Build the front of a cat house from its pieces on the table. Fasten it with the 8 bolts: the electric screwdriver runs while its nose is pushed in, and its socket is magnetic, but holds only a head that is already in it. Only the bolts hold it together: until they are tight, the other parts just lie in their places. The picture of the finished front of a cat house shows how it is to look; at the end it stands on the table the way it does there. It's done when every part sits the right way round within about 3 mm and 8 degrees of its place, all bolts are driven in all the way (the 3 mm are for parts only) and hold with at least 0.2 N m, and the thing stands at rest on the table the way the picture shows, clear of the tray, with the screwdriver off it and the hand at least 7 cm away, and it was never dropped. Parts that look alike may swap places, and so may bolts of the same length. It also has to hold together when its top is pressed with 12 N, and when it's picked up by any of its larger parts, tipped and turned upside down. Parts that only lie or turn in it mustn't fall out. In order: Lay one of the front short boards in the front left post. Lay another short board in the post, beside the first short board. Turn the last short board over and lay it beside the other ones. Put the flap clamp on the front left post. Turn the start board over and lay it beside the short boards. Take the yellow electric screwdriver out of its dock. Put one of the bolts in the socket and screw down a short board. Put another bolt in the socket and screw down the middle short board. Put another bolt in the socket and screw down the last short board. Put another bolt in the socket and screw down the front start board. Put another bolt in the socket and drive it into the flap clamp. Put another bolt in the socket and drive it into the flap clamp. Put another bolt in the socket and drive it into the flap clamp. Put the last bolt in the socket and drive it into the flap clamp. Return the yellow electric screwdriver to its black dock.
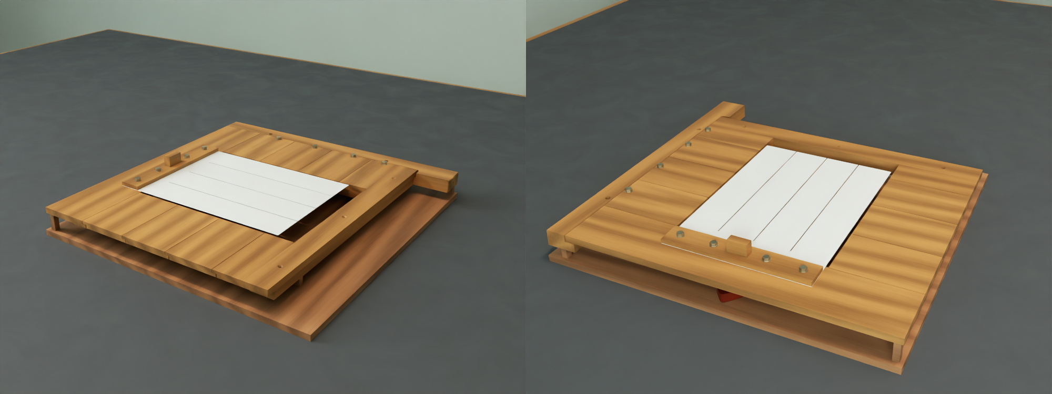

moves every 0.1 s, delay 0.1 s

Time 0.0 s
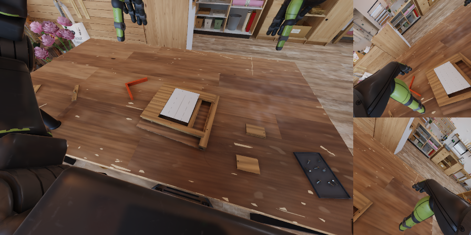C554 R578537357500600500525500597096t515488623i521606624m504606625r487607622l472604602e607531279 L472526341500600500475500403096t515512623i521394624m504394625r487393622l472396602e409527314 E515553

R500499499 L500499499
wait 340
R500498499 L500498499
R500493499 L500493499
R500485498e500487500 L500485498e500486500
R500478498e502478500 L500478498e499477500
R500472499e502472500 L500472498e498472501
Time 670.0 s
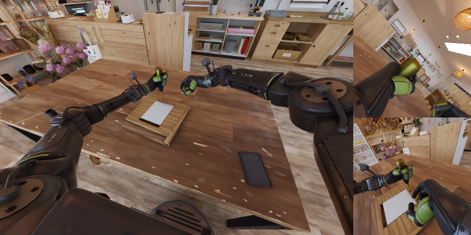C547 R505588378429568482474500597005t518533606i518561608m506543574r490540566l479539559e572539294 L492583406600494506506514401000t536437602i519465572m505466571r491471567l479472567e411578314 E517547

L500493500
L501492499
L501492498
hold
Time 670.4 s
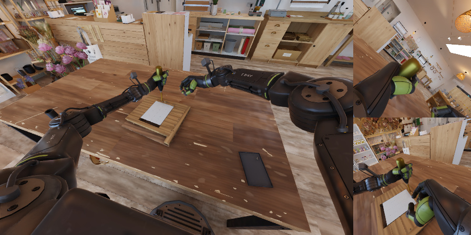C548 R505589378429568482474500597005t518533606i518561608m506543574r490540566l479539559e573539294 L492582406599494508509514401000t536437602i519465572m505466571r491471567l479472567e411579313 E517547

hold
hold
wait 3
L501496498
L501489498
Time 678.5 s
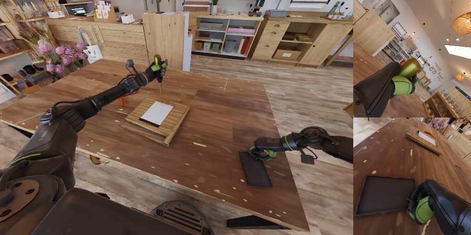C547 R595636312494598484419505558000t518540606i519553608m507543571r490540563l479539557e629552243 L492568407599494508509514401000t536437602i520465572m506466571r491471567l479472566e408573314 E517547

Rm500500497
Rm500500497r500500497l500500498
Rm500500497r500500497l500500498 Lm499489484
Rm500500497 Lr499485488
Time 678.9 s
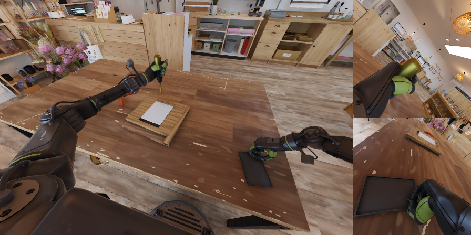C547 R595636312494598484419505558000t518540606i519552608m507544568r491540560l479539554e629552243 L492568407599494508509514401000t536437602i520465572m506466571r491471567l479472566e408573314 E517547

Rm500500497r499501498l500501498
Rm500500497 Lm500489484
Rm500501498e502520491
Rr500501499l500501499 Le502499500
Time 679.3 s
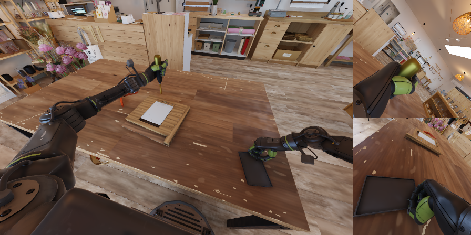C547 R594636312494598484418505558000t518540606i519552608m507544564r490541557l479540552e629551243 L492567407599493508509514401000t536437602i520465572m505466572r492471567l479472566e408572314 E517547

Rm500501499e500509496 Ll500489481
Rt501505498r500501499l500501499
Rr500501499
Rr500502499l500501500
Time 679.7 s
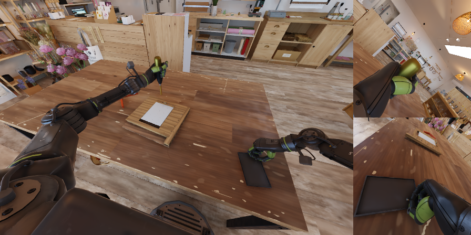C547 R594638312494598483419505558000t518540606i519552608m507545563r490542556l478541551e630558241 L492570407599494508509514401000t536437602i520465572m505466572r492471567l479472567e408574314 E517547

R500500498t500505497 L502495496i501492483r498486487
R500498498 L506493494501502501500
R499493498500500501500 L514489488501505500500
R496487499500501503500 L523482481502508499500
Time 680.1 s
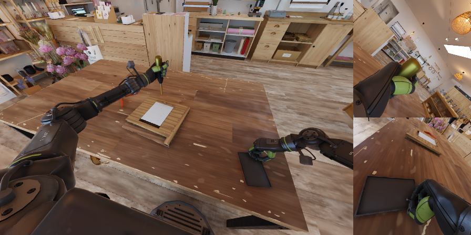C547 R594637312494598483419505558000t518540606i519552608m507545562r490543556l478542551e630558241 L493568405600493506507515401000t536437602i519465572m505466571r491471567l479472567e408574314 E517547

R491482501499502507500 L530477475503510499500l499489481
R485479502497504511500 L532475472503512500500
R480479503495505513500 L531475470503512500500
R477479503495506515500 L530475468503512499500i502492483
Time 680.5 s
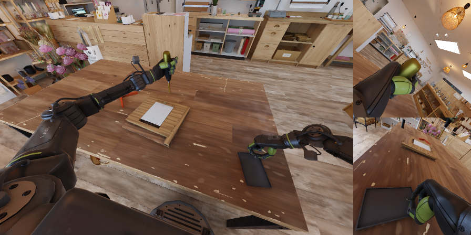C547 R589630312482596481421497561000t518540606i519552608m507545562r490543556l478542551e630557240 L506559394599491491492519402000t536437602i519465572m505466571r491471567l479472566e409570316 E517547

R476480503494506516500 L529476466503513499500
R476482503494506516500 L529476464503514500500m501489484
R476483503494506516500 L528476463502513500500r498485488
R476484503493506516500 L526477462502513500500
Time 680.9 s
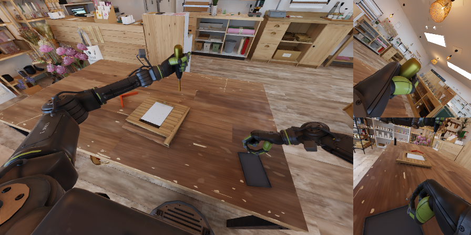C547 R578622314459588475429486569000t518540606i519552608m507545562r490543556l478542551e630559242 L519549379595490471474522406000t536437602i520465572m506466571r491471567l479472566e412566318 E517547

R476484503492505516500 L523478460502513500500
R476486502492505516500 L521478459502514500500m500489484
R476486503492506516500 L520479457502514501500
R476486503492506515500 L518480456502514501500
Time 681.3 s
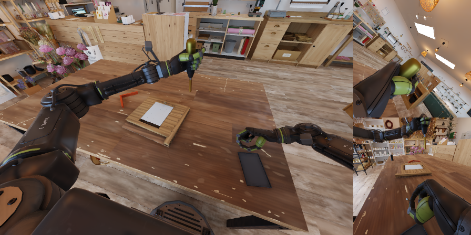C547 R567615315437572470439478576000t518540606i519552608m507545562r490543556l478542551e628562244 L529540362588490453457525413000t536437602i520465572m506466571r491471567l479472566e414560320 E517547

R476486502491505515500 L515481454502514501500
R475486502491505515500 L513483452501515502500
R475487502490506515500 L510483452501515503500
R475488502490505515500 L508484452501515503500
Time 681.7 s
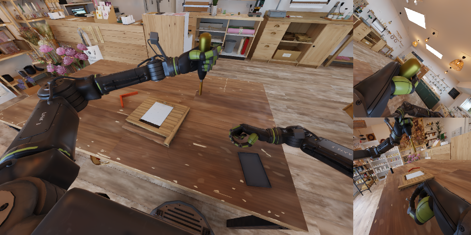C547 R556608317421552467450477584000t518540606i519552608m507545562r490543556l478542551e627566245 L535533341576491435439525425000t536437602i520465572m506466571r491471567l479472566e416554322 E517547

R476489502490505515500 L506485453500514503500e504479501
R475490502490505514500 L503485452499514504500e503474499
R475490502490505514500e496510506 L500486453498514505500l500489481e502470497
R476490502489504514500 L497487455498514505500e501469496
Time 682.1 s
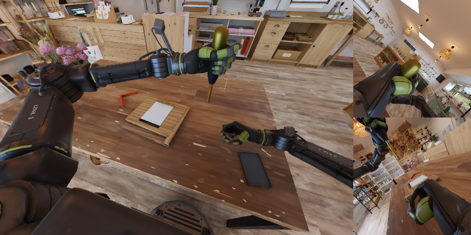C547 R545602318410528467461481590000t518540606i519552608m507545562r490543556l478542551e625570247 L537527320561493421423520439000t536437602i520465572m506466571r491471567l479472566e417544322 E517547

R476490502489504514500 L496489464499511504500e501473496
R476492502489504514500 L496494477499507503500e501482497
R476493502489504513500 L497497488500504502500
R476493502489504513500 L498497494m499489484
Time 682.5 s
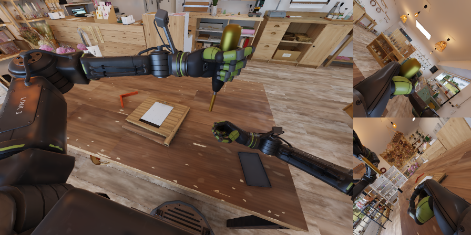C547 R535598320405503470470489595000t518540606i519552608m507545562r490543556l478542551e623575250 L535524307550493414415514450000t536437602i520465572m506466571r491471567l479472566e417535321 E517547

R478493501490503512500
R482491500491502510500
R488491500494502507500 Li502492484m500489484
R494493500497501504500 L500498499
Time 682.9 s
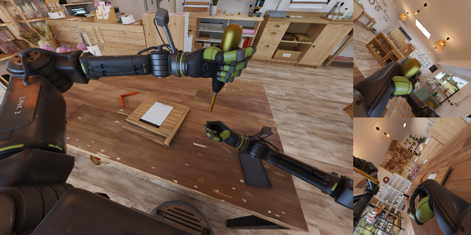C547 R526594321405484474474498597000t518540606i519552608m507545562r490543556l478542551e620581251 L535524306549493413414514451000t536437602i520465572m505466572r491471567l479472567e417535320 E517547

R498494500
R499496499
hold
hold
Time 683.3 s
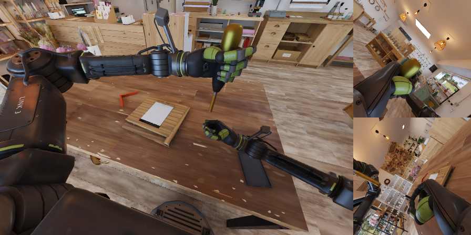C547 R525593321405481475475499597000t518540606i519552608m507545562r490543556l478542551e619582251 L535524307549493413414514451000t536437602i520465572m505466572r491471567l479472567e417535320 E517547

Rt501506497
hold
hold
Li501492484
hold
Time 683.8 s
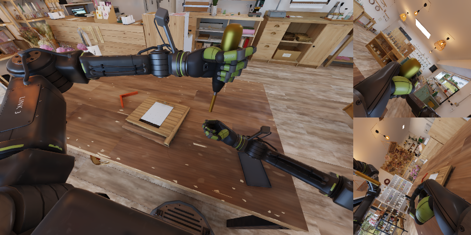C547 R525593321405481475475499597000t518540607i519552608m507545562r490543556l478542551e619582251 L535524307549493413414514451000t536437602i519465572m506466572r492471567l479472567e417535320 E517547

hold
hold
Lr499485488
Lm501489484
hold
hold
Lm500489484r498486487
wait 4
R499499499500499500500 L499502499
R499499499500496500500 L499506499
R499499500500492500500 L499514499501500500500
R499499501500489500500 L500522499
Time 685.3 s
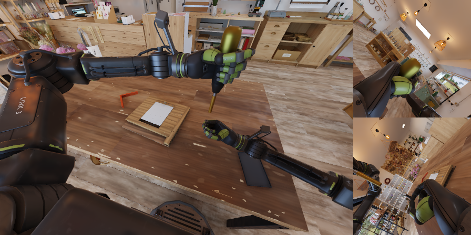C547 R525593321406481473472499596000t518540607i519552608m507545562r490543556l478542551e619582252 L535526307549493413414514451000t536437602i519465572m506466571r491471567l479472566e417536321 E517547

R499499500500489500500 L500527499
R500499499500492500500 L499529499
R500499499500496500500 L499524498i502491485r498485488
L499517498
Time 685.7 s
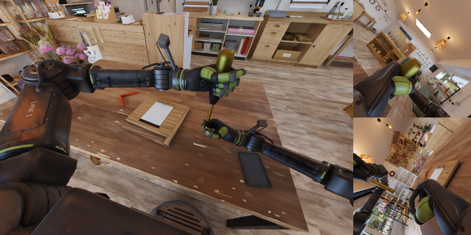C547 R526593320410481460459500591000t518540607i519552608m507545562r490543556l478542551e617579258 L535537307549493413414515451000t536437602i519465572m506466571r491471567l479472566e417543322 E517547

L500510498
L500505499
L500501499
Ri501497498
